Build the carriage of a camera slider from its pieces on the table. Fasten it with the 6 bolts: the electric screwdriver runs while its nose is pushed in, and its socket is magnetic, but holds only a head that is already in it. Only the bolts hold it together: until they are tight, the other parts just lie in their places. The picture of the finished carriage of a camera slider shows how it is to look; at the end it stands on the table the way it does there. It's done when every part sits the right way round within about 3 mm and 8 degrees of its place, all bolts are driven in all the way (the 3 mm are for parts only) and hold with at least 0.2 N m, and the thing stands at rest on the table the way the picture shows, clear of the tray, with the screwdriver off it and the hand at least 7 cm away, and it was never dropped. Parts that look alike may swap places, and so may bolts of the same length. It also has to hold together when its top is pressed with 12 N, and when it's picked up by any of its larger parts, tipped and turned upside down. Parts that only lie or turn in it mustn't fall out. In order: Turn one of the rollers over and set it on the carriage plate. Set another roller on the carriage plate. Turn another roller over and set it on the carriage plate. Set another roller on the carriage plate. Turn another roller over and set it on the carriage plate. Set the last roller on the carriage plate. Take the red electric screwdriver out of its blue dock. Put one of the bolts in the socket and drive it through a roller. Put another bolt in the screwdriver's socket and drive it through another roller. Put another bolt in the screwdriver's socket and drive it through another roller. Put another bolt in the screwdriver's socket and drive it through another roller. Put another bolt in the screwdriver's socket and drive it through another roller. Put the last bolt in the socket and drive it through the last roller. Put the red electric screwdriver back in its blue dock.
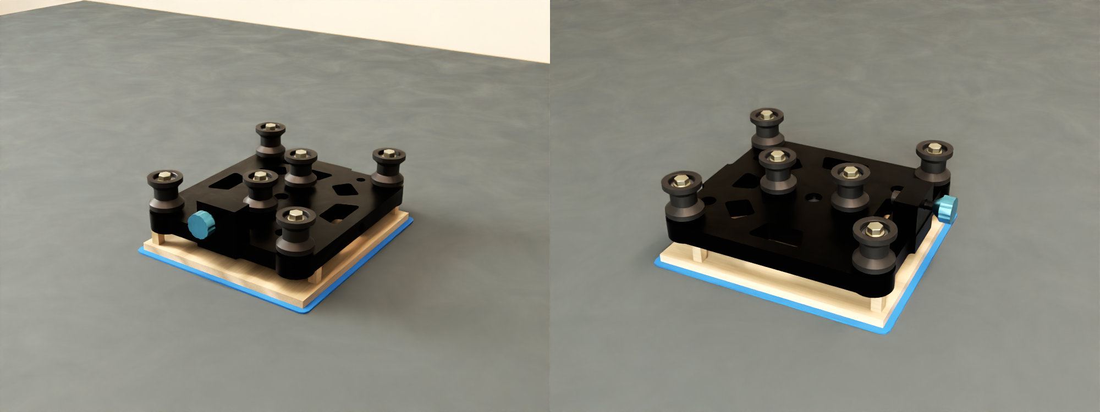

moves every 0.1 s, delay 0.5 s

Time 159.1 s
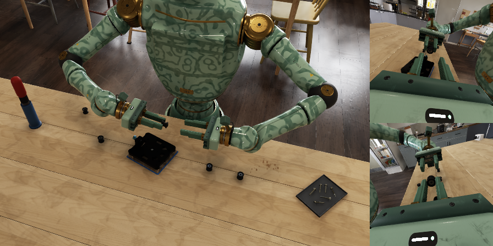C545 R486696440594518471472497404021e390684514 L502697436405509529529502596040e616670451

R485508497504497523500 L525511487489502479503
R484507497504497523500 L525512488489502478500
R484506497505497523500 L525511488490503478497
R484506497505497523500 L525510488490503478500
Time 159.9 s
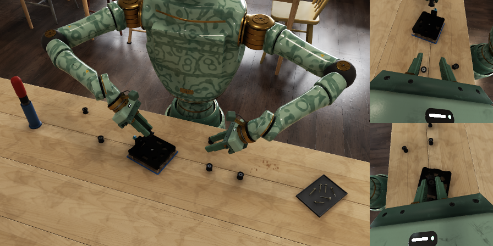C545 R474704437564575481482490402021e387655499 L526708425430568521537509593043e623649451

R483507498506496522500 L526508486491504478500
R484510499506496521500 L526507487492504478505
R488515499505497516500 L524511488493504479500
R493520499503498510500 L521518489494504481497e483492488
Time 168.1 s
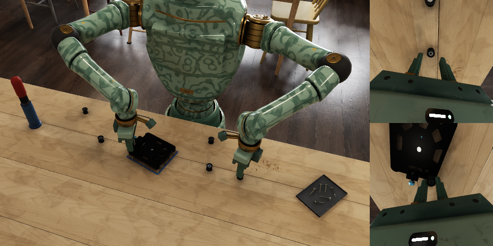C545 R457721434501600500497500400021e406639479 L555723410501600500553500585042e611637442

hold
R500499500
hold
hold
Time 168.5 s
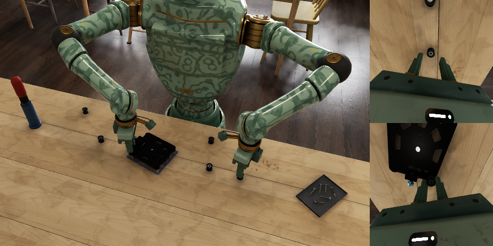C545 R456721434501600500497500400023e406640478 L555723410501600500553500585042e611637442

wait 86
L500499500500500500493
L500503500
L498509501
L498514501
L498516500
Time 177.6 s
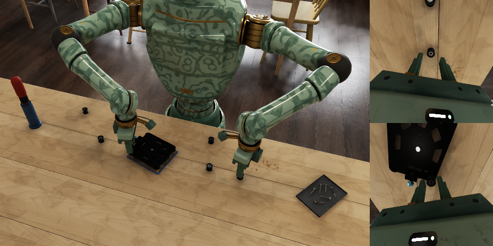C545 R456721434501600500497500400030e406640478 L555723410501600500553500585042e611637442

L499515500
L499513501499500500503
L500508501
L500503501500500500495
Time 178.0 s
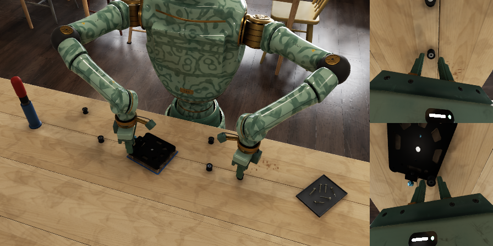C545 R456721434501600500497500400030e406640478 L554725410502600500553499585035e611638442

hold
hold
L500499500500500500483
hold
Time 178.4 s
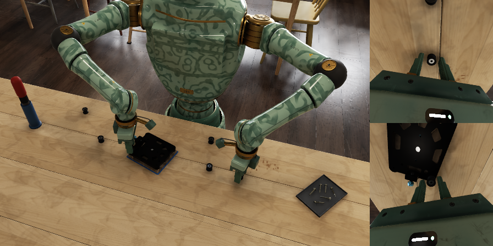C545 R456721434501600500497500400030e406640478 L554732410502600499553500585038e609641440

hold
hold
L500499501500500500494
hold
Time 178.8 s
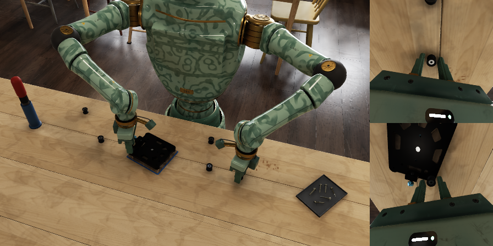C545 R456721434501600500497500400030e406640478 L554732410502600500553499585021e609641440

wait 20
R500497501 L500497500
R500490501 L501490500
R497483504500500500504 L499480501
R489480512 L492470505
R480484521 L483468510
R473494528 L471477516e484486492
R470503533500500500500e472496530 L462488520
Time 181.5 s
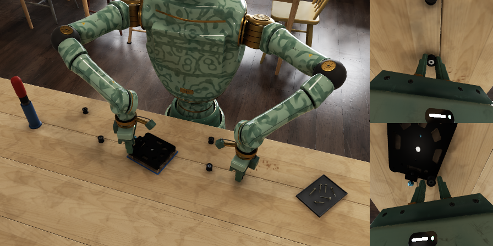C545 R456721434501600500497500400030e406639479 L554732410502600500553499585021e609641440

R468507536 L457493521
R468505537500500500505 L456494521
R467506538 L456495522
R466505537 L456494521
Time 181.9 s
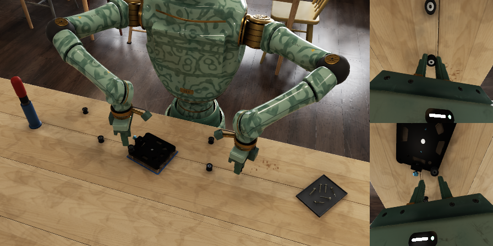C545 R452714439501600500497500400034e400635483 L550721412501600499553500585021e609636441

R466506537 L456494522
R467506537 L457493522
R467506536 L456493522
R467505535e488514552 L457495521
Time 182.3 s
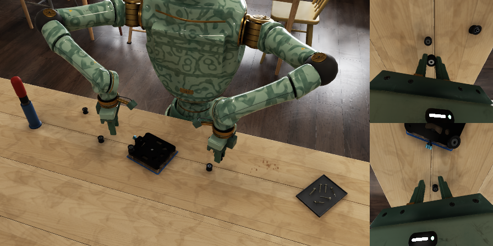C545 R438716453501600500497500400036e388634498 L533717420502600499553499585021e596633434

R467506535500500501504 L462500519
R467506535500500501503e496518556 L470505516
R471505531 L482513510
R475503526 L491519504
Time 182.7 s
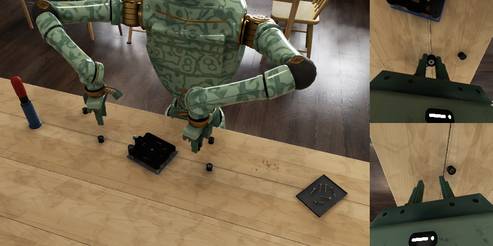C545 R424718468502600500497500400039e378636517 L514715428502600499553499585021e579633430

R483501518 L497518501
R490501512 L499513500
R495500505 L501507500
L501502500
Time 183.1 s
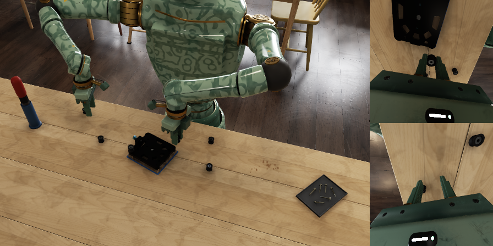C545 R410721482501600499497499400042e373642541 L498714436502600499553499585021e563634429

hold
hold
hold
hold
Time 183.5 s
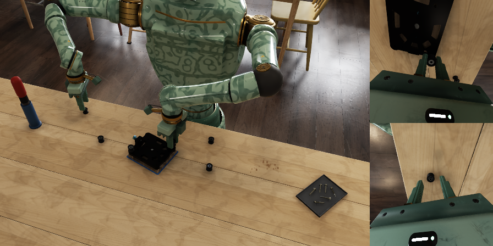C545 R402722491501600499497499400042e374646555 L495722437502600500553499585021e560639429

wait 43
L500501501
L499504502
L499506502
L499506501
hold
L500501500
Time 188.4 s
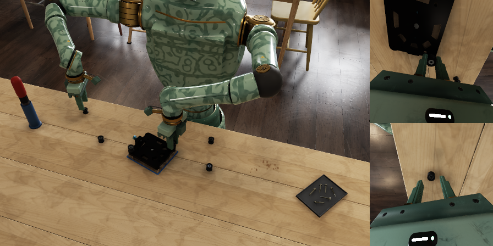C545 R401722491501600500497500400042e374646555 L495722437502600499553500585021e560640429

L500500500499500500514
L500500500499500500509
L500499500500500500500
hold
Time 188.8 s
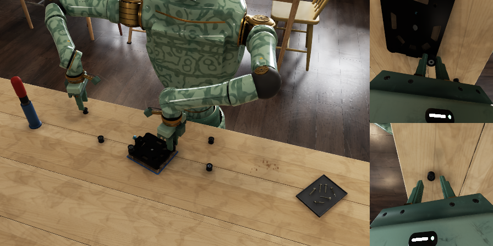C545 R401722491501600500497500400042e374646555 L495725437502600499553500585021e559641429

hold
hold
hold
hold
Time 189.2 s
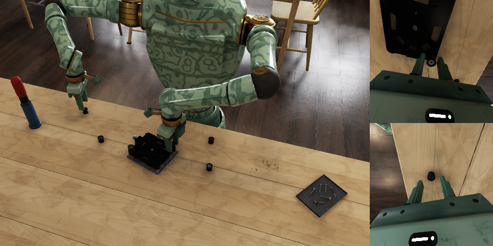C545 R401722491501600500497500400042e374646555 L495725437502600499553500585030e559641429

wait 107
R500501501500500500492
R501508501
R501514500
R501516500
R500513501
hold
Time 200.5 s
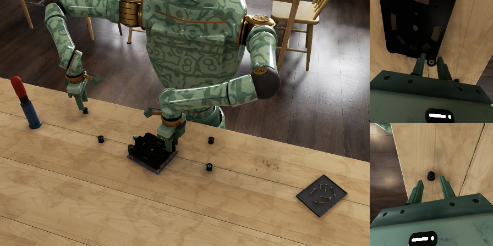C545 R401722491501600500497500400041e374646555 L495725437502600499553500585030e559641429

R501501501500500500503
R501500500500500500482
hold
hold
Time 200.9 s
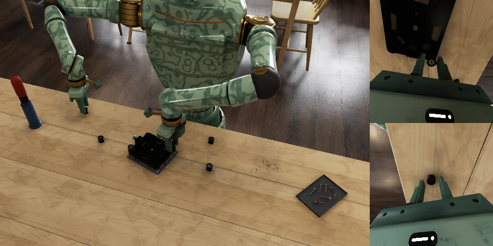C545 R401728491501600500497500400034e374646553 L495725437502600499553500585030e559641429

hold
R500499501
R500499501500500500494
hold
